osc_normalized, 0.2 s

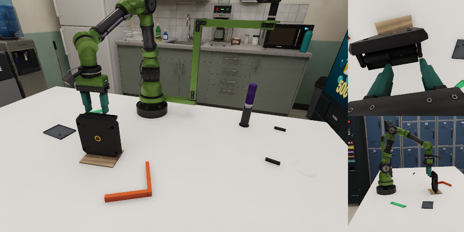R 359 -67 168, 1 0 -100, 9 -100 0, 54. Camera 877 353 468, -86 -22 -47, -26 96 3

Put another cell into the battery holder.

[0.000, 0.000, 0.000, 0.000, 0.000, 0.000, -0.35]
